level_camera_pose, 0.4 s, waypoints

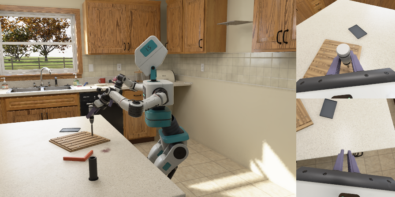R -338 425 2271, -41 91 -5, -12 0 99, 14. L -425 426 1854, -65 70 28, 39 -1 92, 32. Base. Camera 594, 0 16 99, 100 1 0
R416606818459591495488500599014 L394607713435570528539499592032 B500500500

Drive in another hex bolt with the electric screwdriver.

R415606818 L394609713435571528539500592000
